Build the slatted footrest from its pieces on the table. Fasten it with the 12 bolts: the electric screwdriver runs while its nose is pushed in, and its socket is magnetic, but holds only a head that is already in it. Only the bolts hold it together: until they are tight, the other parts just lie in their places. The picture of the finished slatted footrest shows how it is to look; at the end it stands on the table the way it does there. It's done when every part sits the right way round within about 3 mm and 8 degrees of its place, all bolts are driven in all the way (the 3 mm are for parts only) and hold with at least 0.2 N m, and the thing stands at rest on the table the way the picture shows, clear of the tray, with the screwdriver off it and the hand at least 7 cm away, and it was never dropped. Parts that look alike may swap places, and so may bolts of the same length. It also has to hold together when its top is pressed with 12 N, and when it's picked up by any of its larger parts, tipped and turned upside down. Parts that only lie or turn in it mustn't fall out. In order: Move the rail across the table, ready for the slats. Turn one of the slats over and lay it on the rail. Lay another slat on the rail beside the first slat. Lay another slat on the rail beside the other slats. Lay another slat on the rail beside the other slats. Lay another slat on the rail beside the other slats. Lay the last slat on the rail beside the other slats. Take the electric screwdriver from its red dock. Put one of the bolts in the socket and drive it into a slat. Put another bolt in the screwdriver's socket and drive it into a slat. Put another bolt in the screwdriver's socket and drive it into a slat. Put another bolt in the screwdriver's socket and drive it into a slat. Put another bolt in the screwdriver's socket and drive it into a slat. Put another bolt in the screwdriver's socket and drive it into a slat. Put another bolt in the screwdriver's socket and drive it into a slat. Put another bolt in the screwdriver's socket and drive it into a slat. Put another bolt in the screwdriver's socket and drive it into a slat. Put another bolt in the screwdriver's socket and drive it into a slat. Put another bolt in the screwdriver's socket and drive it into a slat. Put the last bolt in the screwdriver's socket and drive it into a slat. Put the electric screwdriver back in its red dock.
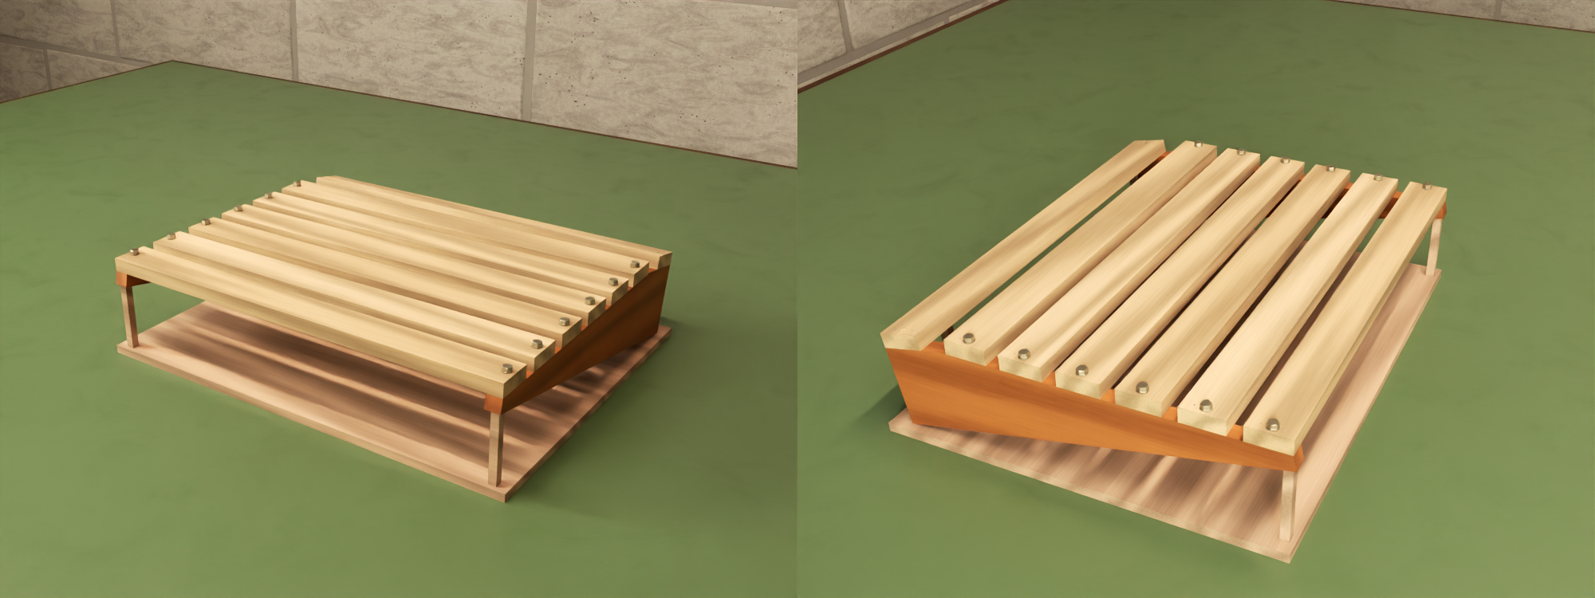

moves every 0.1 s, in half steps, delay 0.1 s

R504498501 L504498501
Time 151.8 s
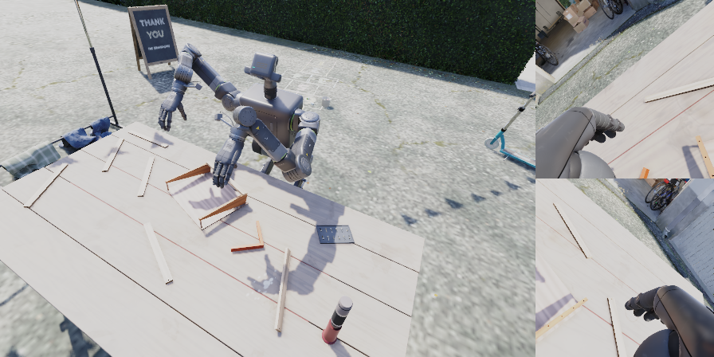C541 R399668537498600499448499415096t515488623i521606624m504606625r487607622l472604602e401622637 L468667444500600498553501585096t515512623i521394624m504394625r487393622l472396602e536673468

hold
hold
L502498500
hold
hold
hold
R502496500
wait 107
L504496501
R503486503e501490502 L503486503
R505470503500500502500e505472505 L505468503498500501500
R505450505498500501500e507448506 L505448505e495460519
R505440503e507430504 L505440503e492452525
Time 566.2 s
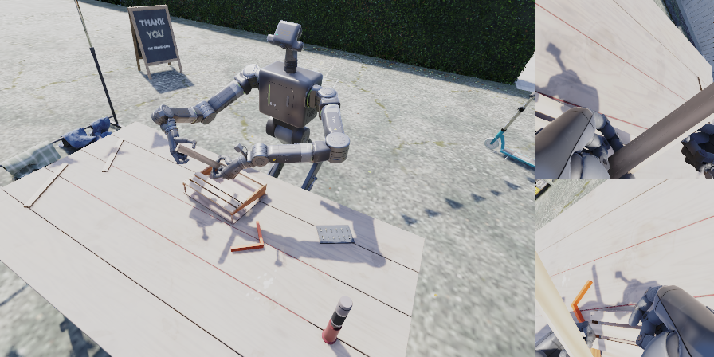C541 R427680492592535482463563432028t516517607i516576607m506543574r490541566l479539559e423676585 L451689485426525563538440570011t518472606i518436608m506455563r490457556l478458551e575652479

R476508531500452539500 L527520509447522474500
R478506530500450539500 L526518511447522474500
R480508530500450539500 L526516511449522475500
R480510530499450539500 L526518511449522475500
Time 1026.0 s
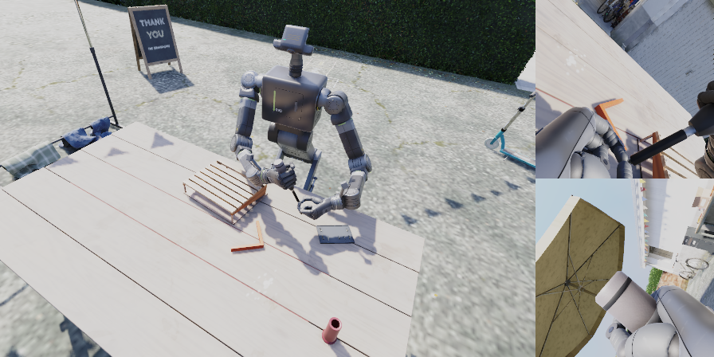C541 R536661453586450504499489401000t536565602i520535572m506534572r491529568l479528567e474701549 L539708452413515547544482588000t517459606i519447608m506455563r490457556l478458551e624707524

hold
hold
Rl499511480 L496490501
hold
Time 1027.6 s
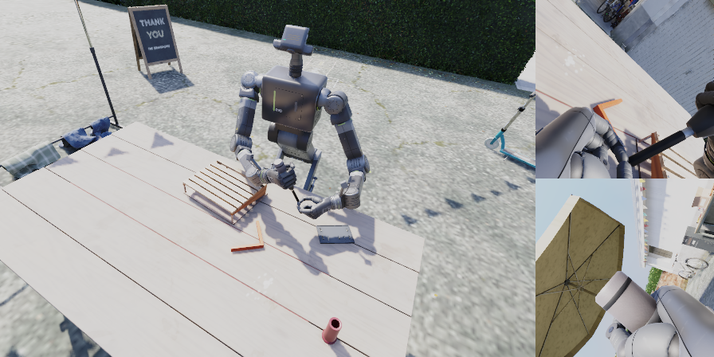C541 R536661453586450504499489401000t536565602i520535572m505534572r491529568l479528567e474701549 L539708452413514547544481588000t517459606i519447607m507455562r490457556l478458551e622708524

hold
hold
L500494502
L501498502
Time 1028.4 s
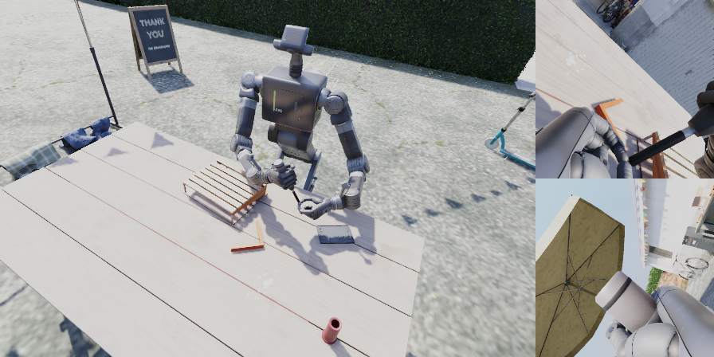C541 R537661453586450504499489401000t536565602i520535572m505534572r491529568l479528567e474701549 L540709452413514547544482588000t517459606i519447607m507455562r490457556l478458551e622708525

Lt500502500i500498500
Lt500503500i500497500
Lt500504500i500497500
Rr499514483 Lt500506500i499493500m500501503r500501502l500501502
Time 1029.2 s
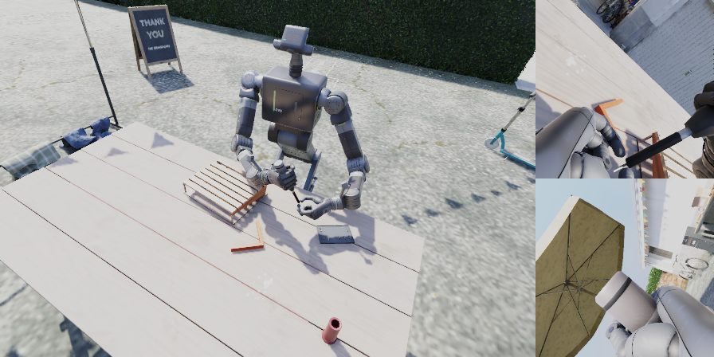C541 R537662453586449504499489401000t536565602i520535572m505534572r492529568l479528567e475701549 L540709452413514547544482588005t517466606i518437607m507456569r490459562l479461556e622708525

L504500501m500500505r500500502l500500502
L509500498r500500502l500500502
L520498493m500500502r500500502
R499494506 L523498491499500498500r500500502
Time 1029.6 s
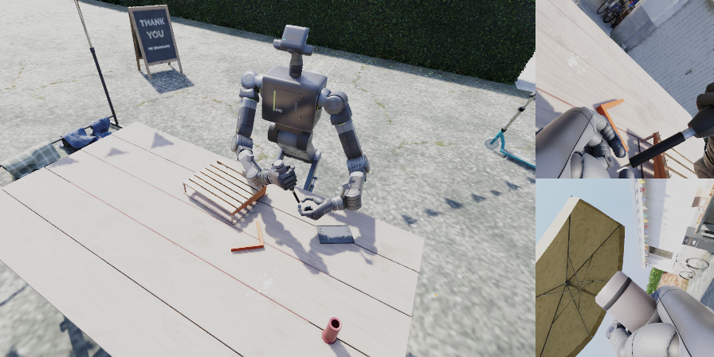C541 R537662453586449504499490401000t536565602i520535572m505534572r492529568l479528567e475701549 L541709452413514547544482588005t517467606i518438607m507457574r490459564l478461559e622708524

R491494510499498504500 L518498492500500494500r500500502
R483496520498494508500e458492504 L501496502499500487500
R471498534497492514500 L475494518497502481500
R456498551495488519500 L446492534495502472500
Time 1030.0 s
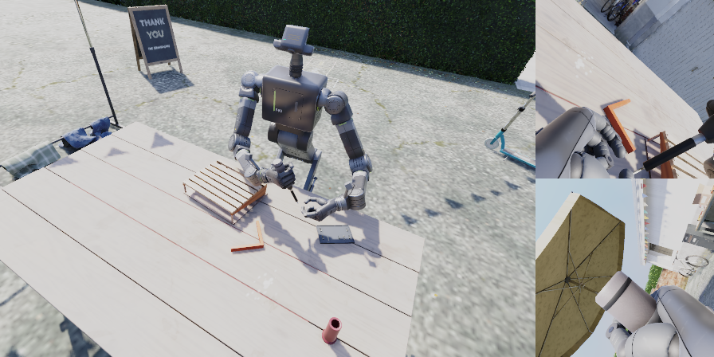C541 R534662456588453507502489401000t536565602i520535572m505534572r492529568l479528567e468701550 L542709451414521547543479588005t517467606i518438607m507457574r490459566l478461559e625705523

R441498563494484525500m501508483 L420490548494502466500
R431498571493480529500 L408490555495502462500
R428500575492478531500e405476534 L405490559496504460500
R430500575492478531500e423482536 L407492557495504462500
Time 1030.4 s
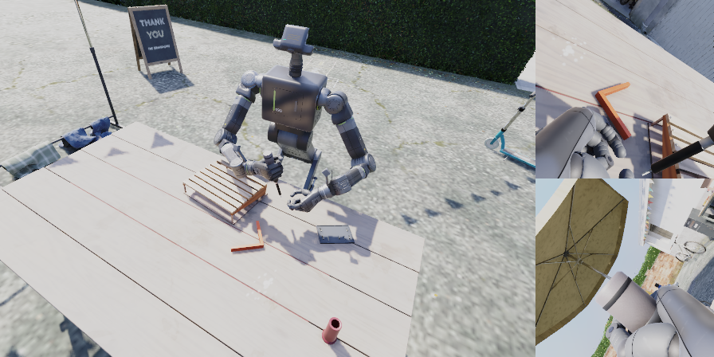C541 R521663470593469520516487402000t536565602i520535572m506534572r492529568l479528567e449698557 L526709461424544548539472588005t517467606i518438607m507457574r490459566l478461559e624702517

R432500574493480529500e439488538 L419492550496502466500
R439504569493482527500m500508483r498514482 L434494541497500472500
R451512554495486521500 L455494530497500479500
R468518537494488515500 L470498521497502487500
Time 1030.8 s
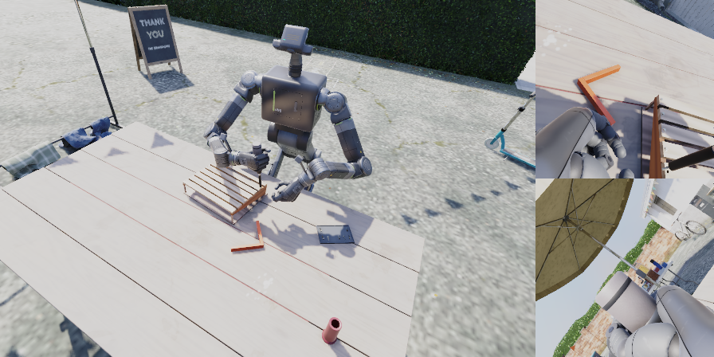C541 R510666483594486531529488405000t536565602i520535572m506533572r491529568l479528567e437695564 L513709470435559547533466588005t517467606i518438607m507457574r490459566l478461559e615701509

R483524520 L487498511
R493524511499496504500 L497498505500500498500
R499520506
R501510504r498514483 L500498502500500500500
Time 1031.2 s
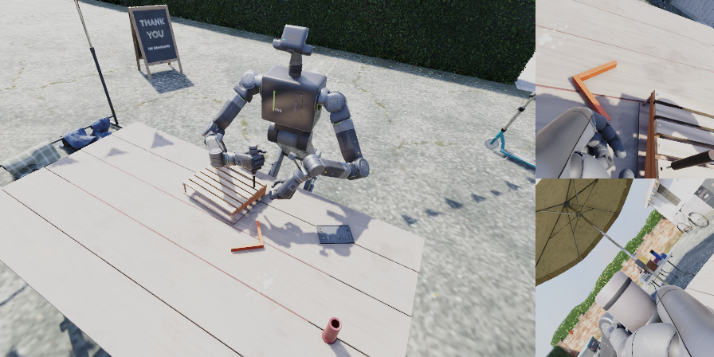C541 R507670486593489534533488406000t536565602i520535572m506533572r491529568l479528567e437696566 L511709471437561547533466588005t517467606i518438607m507457574r490459566l478461559e614701508

R501502502498500501500m499508483 L500498502
hold
R500496502
hold
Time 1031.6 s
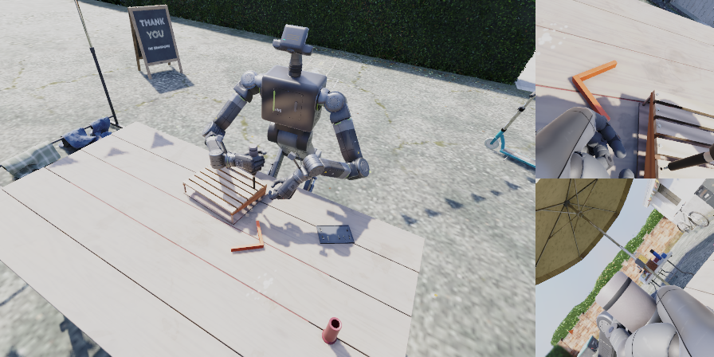C541 R507672486593490534533487406000t536565602i520535572m505533572r491529568l479528567e437697566 L511709471437561547533466588005t517467606i518438607m507457574r490459566l478461559e613701507

hold
hold
hold
hold
Rm500508483
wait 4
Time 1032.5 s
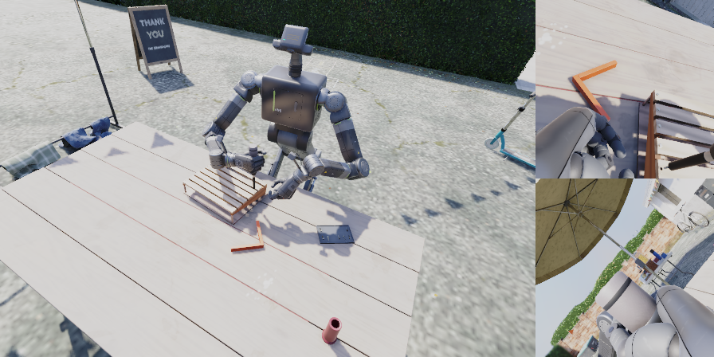C541 R507672486593490534533487406000t536565602i520535572m505533572r491529568l479528567e437697566 L511709471437561547533466588005t517467606i518438607m507457574r490459566l478461559e614701507

hold
hold
hold
hold
Rr499514483
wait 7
R500498502m501508483
R500500502r498514483
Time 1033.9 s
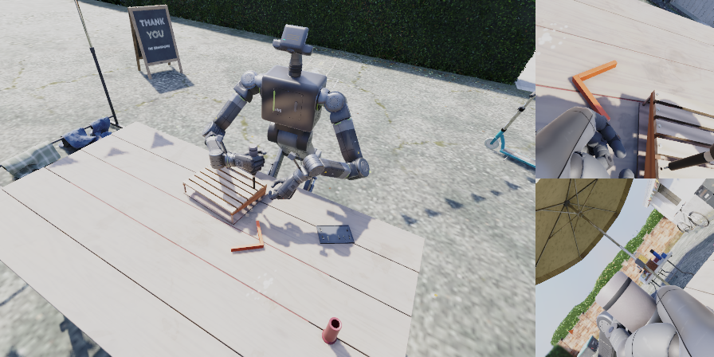C541 R507672486593490534533487406000t536565602i520535572m506533572r492529568l479528567e437697566 L511709471437561547533466588005t517467606i518438607m507457574r490459566l478461559e614701507

R500502500
R502504500
Rm500508483
R500500502
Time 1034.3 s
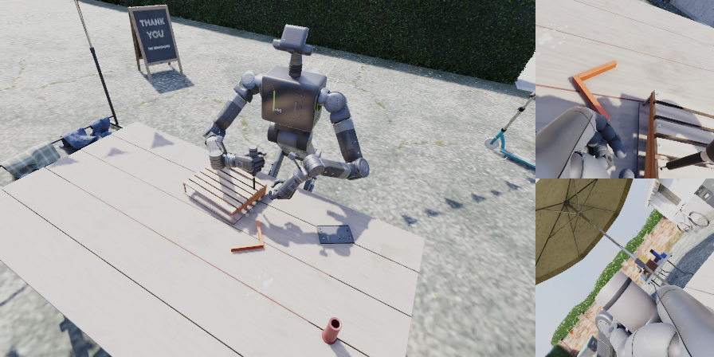C541 R507673486593490534533487406000t536565602i520535572m506533572r491529568l479528567e438697566 L511709471437561547533466588005t517467606i518438607m507457574r490459566l478461559e614701507

hold
hold
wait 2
R501500504
R504504507
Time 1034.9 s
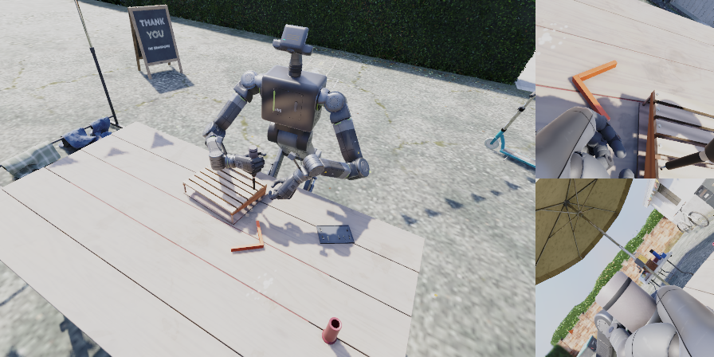C541 R507673486593490534533487406000t536565602i520535572m506533572r491529568l479528567e438697566 L511709471437561547533466588005t517467606i518438607m507457574r490459566l478461559e614701507

R502506507
R501504504m499508483
R500502502
hold
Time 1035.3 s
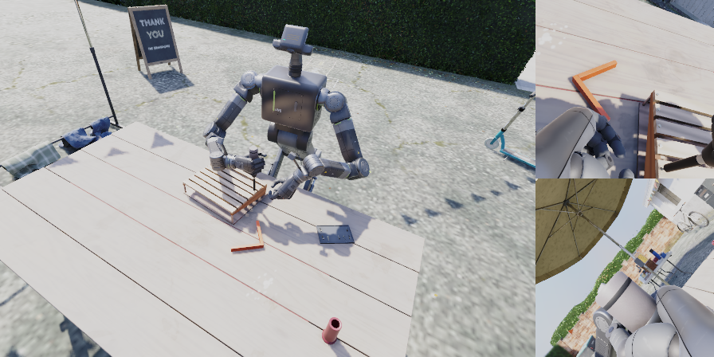C541 R508675486593490534533487406000t536565602i520535572m505533572r491529568l479528567e438698567 L511709471437561547533466588005t517467606i518438607m507457574r490459566l478461559e614701507

hold
R500496502
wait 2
R500498502m500508483
R500502502
R501506502
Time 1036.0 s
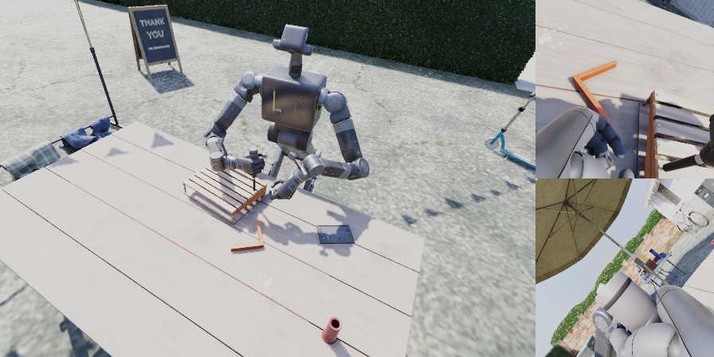C541 R508675486593490534533487406000t536565602i520535572m505533572r491529568l479528567e438698567 L511709471437561547533466588005t517467606i518438607m507457574r490459566l478461559e614701507

R501508502
R501506504
R501508504
R501508502500500502500
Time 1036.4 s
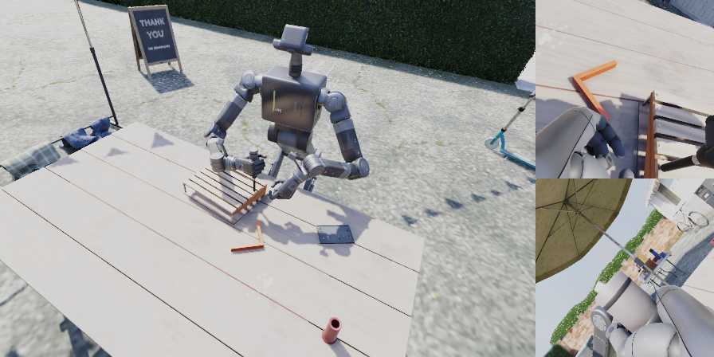C541 R508676486593490534533487407000t536565602i520535572m505533572r491529568l479528567e439698567 L511709471436561547533466588005t517467606i518438607m507457574r490459566l478461559e614701507

R501506502
R501504502
hold
hold
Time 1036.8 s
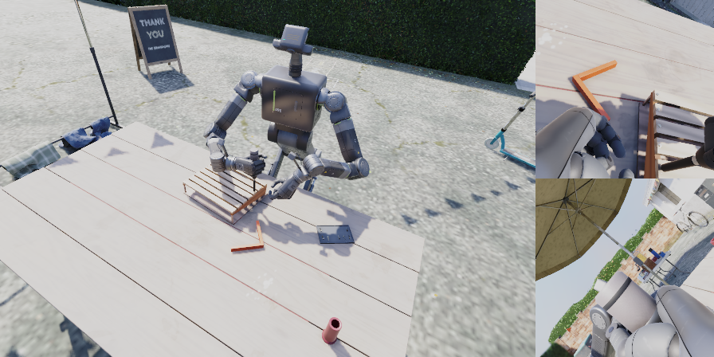C541 R508677486594491534533487407000t536565602i520535572m505533572r491529568l479528567e439698567 L511709471437561547533466588005t517467606i518438607m507457574r490459566l478461559e613701507

hold
hold
R500504502
hold
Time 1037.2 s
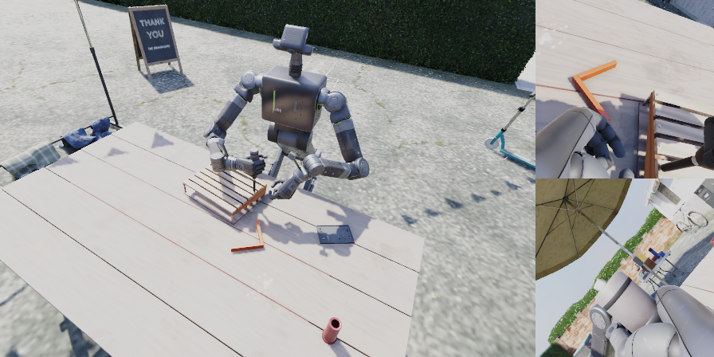C541 R508677486594492534533487407000t536565602i520535572m505533572r491529568l479528567e439698567 L511709471436561547533466588005t517467606i518438607m507457574r490459566l478461559e613701507

hold
hold
hold
R500504502
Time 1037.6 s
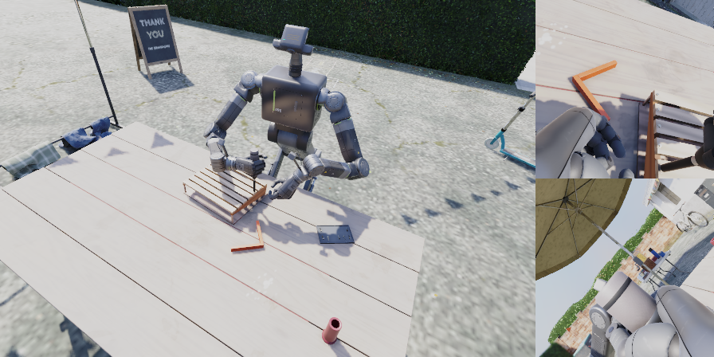C541 R508677486594492534533487407000t536565602i520535572m505533572r491529568l479528567e439698567 L511709471436561547533466588005t517467606i518438607m507457574r490459566l478461559e613701507

hold
hold
hold
hold
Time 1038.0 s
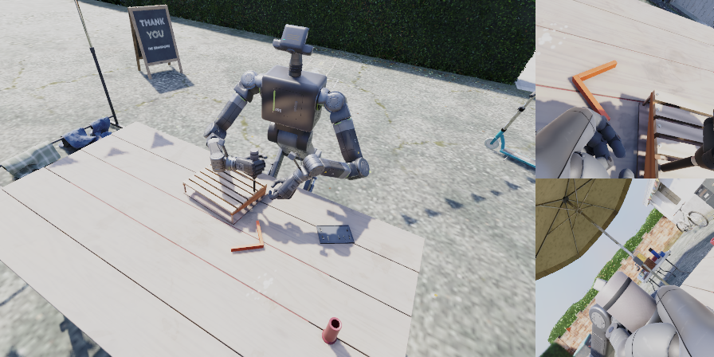C541 R508677487594492534533487407000t536565602i520535572m505533572r491529568l479528567e439698567 L511709471436561547533466588005t517467606i518438607m507457574r490459566l478461559e613701507

hold
hold
Rm500508483
R500504502
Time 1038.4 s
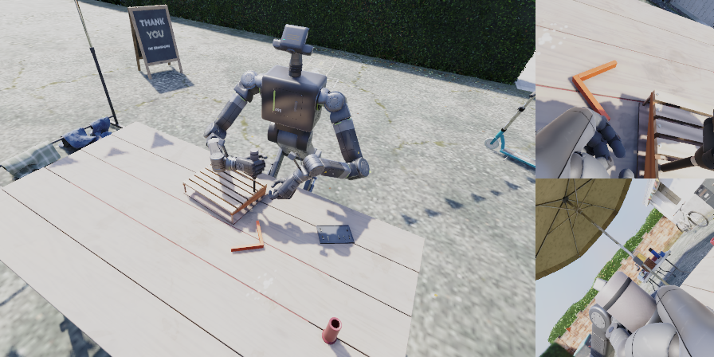C541 R508677487593492534533487407000t536565602i520535572m505533572r491529568l479528567e439698567 L511709471436561547533466588005t517467606i518438607m507457574r490459566l478461559e613701507

R500506502
hold
R500506502
hold
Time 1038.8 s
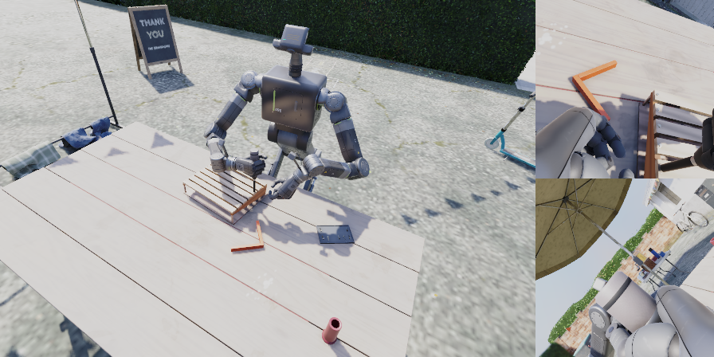C541 R508678487593492534533487407000t536565602i520535572m506533572r491529568l479528567e439698567 L511709471436561547533466588005t517467606i518438607m507457574r490459566l478461559e613701507

R500508500
hold
hold
hold
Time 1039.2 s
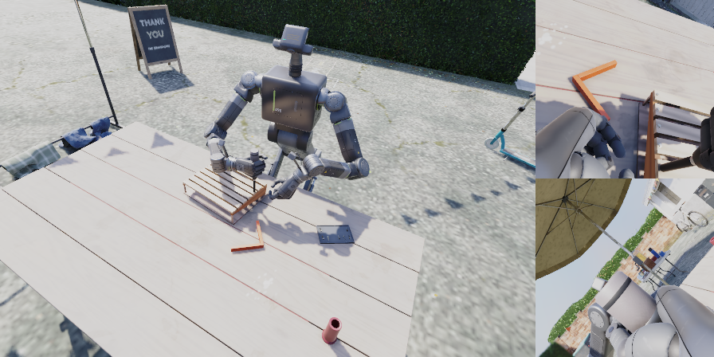C541 R508678486594492534533487407000t536565602i520535572m506533572r491529568l479528567e439698567 L511709471436561547533466588005t517467606i518438607m507457574r490459566l478461559e613701507

R498506501
hold
hold
R500508502
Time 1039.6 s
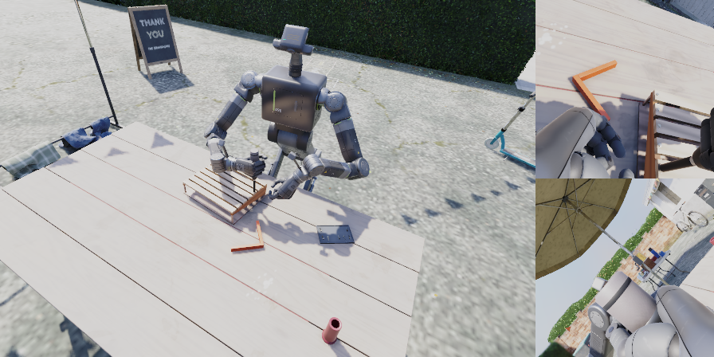C541 R508678487593492535533487407000t536565602i520535572m506533572r491529568l479528567e439699567 L511709471436561547533466588005t517467606i518438607m507457574r490459566l478461559e613701507

hold
hold
hold
hold
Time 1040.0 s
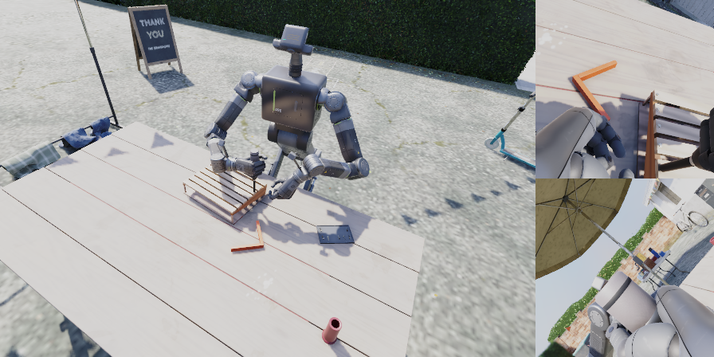C541 R508678487594492535533487407000t536565602i520535572m506533572r491529568l479528567e439699567 L511709471436561547533466588005t517467606i518438607m507457574r490459566l478461559e613701507

R498506500
R498508500
hold
hold
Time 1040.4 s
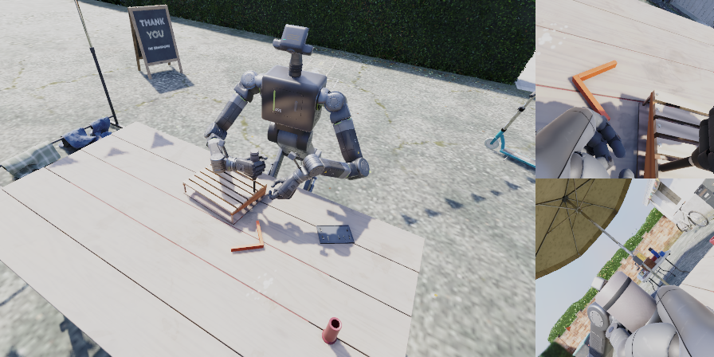C541 R508679487593492535533487407000t536565602i520535572m506533572r491529568l479528567e439699567 L511709471436561547533466588005t517467606i518438607m507457574r490459566l478461559e613701507

hold
hold
hold
R498508501
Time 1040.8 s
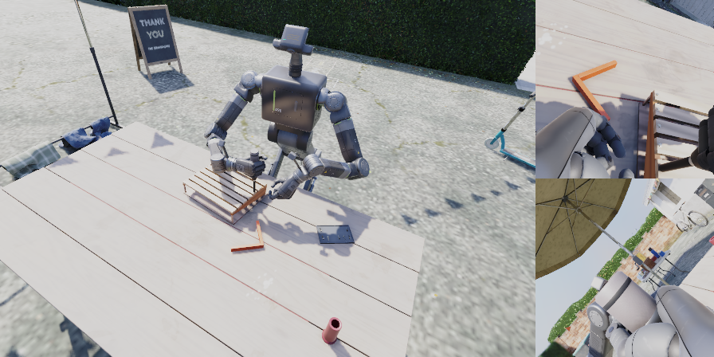C541 R508679487593492535533487407000t536565602i520535572m506533572r491529568l479528567e439699567 L511709471436561547533466588005t517467606i518438607m507457574r490459566l478461559e613701507

Rr499514483
hold
hold
hold
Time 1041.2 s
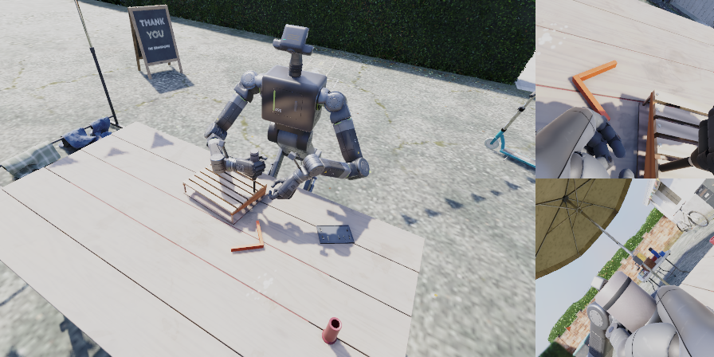C541 R508679487593492535533487407000t536565602i520535572m506533572r492529568l479528567e439699567 L511709471436561547533466588005t517467606i518438607m507457574r490459566l478461559e613701507

hold
R500508500r498514483
hold
hold
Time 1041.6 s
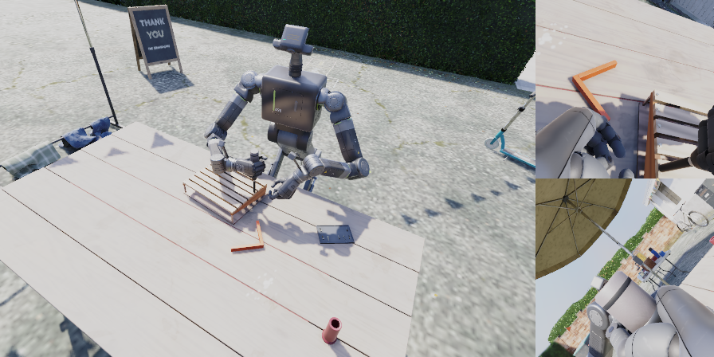C541 R508679487593492535533487407000t536565602i520535572m506533572r492529568l479528567e439699567 L511709471436561547533466588005t517467606i518438607m507457574r490459566l478461559e613701507

R498508501
hold
hold
hold
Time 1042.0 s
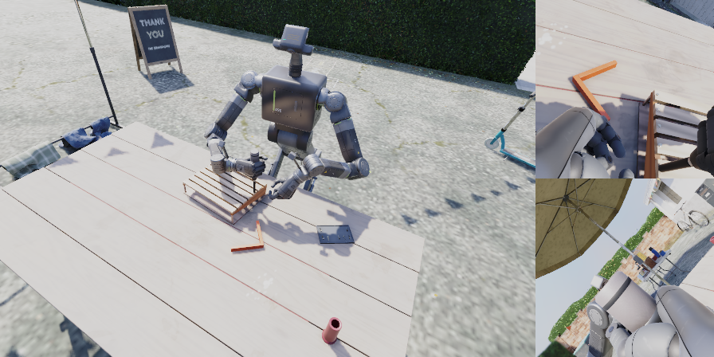C541 R508679487593492535534487407000t536565602i520535572m506533572r491529568l479528567e439699567 L511709471436561547533466588005t517467606i518438607m507457574r490459566l478461559e613701507

hold
hold
hold
hold
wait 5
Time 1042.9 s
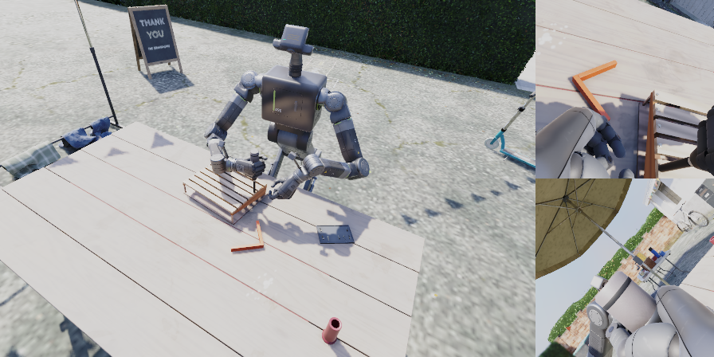C541 R508679487593492535534487407000t536565602i520535572m506533572r491529568l479528567e439699567 L511709471436561547533466588005t517467606i518438607m507457574r490459566l478461559e613701507

hold
hold
hold
hold
hold
hold
Rr498514483
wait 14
Lt500502500i500499500
R498504500 L507494498
R498500500 L516488492
R494496490510500494500 L535480482
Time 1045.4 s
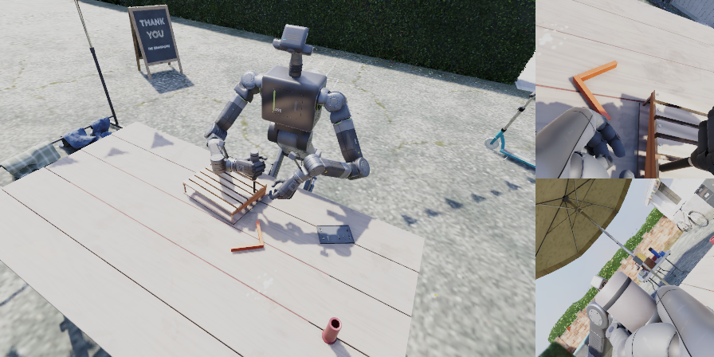C541 R508679487593492535533487407000t536565602i520535572m506533572r491529568l479528567e439699567 L513708470436561547533466588007t517469606i518437607m507457574r490459566l478461559e615700507

R487494478517500490500 L552472474498502500500
R480492464526500486500 L568470466495506497500
R477492453533502484500 L579474456489510493500
R474496448537502483500m499509483 L581494450480518489500
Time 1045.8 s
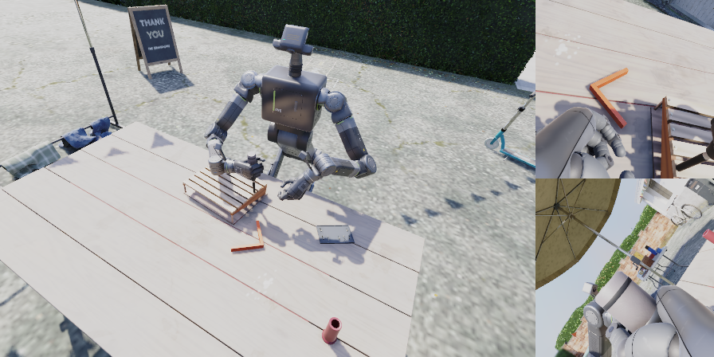C541 R506677481593482533533496406000t536565602i520535572m506533572r491529568l479528567e440698565 L523704465438563547534468588007t517469606i518437607m507457574r490459566l478461559e620696506

R474500446537500483500e523496473 L578514445473524485500
R474504448537500483500 L576530443467530483500
R477508451535500482500 L575534438464534481500
R484506467526500488500 L575536440460536478500
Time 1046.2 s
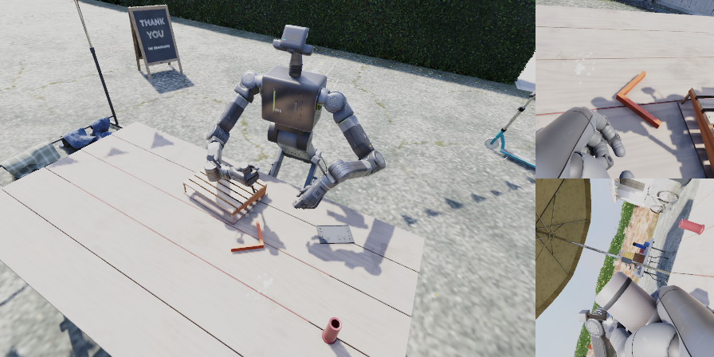C541 R501677470589463525533517407000t536565602i520535572m505533572r491529568l479528567e444696559 L539708453453577543547480586007t517469606i518437607m507457574r490459566l478461559e628689505

L571534446460536478500
R500490502502502499500 L573538448460536478500
R500482506 L575540447460536480500
R500476506 L575542447460536480500
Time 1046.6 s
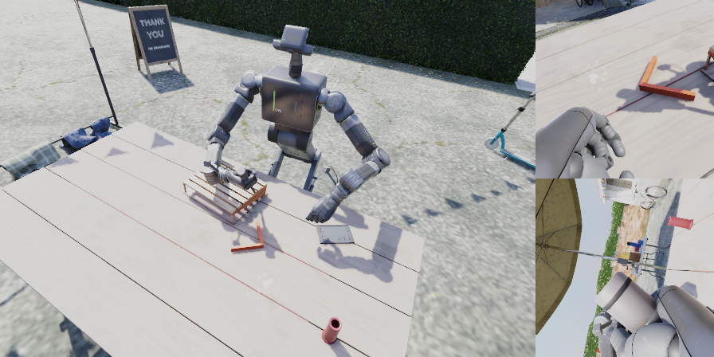C541 R499677466588458522534523409000t536565602i520535572m505533572r491529568l479528567e445695557 L555716440475592529566494575007t517469606i518437607m507457574r490459566l478461559e631685504

R501474504 L575542449460536480500
R499468504m500508483 L570540452464532479500
R500458502 L560532457468528482500
R501452502496504499500 L546522466475522485500
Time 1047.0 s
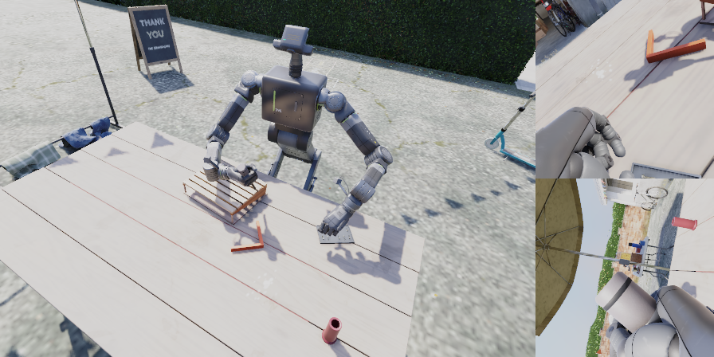C541 R499672467588457522534523409000t536565602i520535572m505533572r491529568l479528567e444695557 L570724429493599508581501559007t517469606i518437607m507457574r490459566l478461559e634683505

R505450503490508498500 L530514479482514491500
R510458502485516494500 L515506489491508496500
R513464499481522493500
R515472500478528490500e527532515
